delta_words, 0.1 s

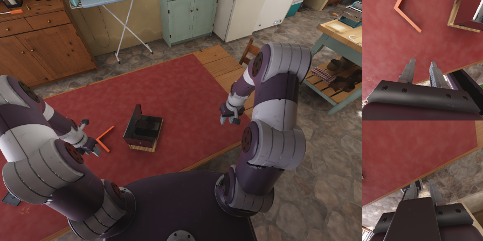R 230 667 424, 0 100 0, 99 0 13, 34. L -424 716 276, -1 100 -2, 99 0 -16, 38. Base. Camera 1672, 0 84 54, 100 0 0

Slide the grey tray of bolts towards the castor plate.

R right 0 tipaway 0 L right 0 tipaway 0 B477558500
